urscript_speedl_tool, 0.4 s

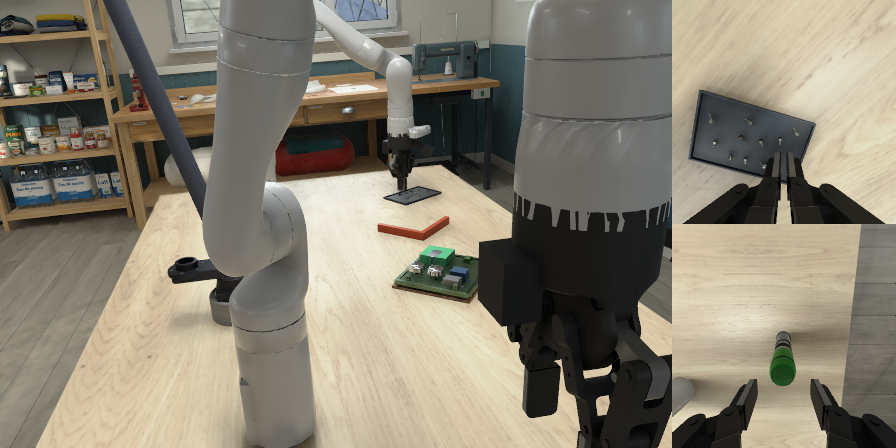R 126 240 278, 0 100 0, 16 0 -99, 56. L 161 449 1541, 0 100 0, -58 0 -81, 5. Camera 1265, -2 34 94, 100 7 0

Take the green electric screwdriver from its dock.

speedl(in_tool([0.000, 0.000, 0.000, 0.00, 0.00, 0.00]), a=5) # right
rq_move(87) # right
speedl(in_tool([-0.006, -0.007, 0.015, 0.00, 0.01, -0.01]), a=5) # left
rq_move(232) # left
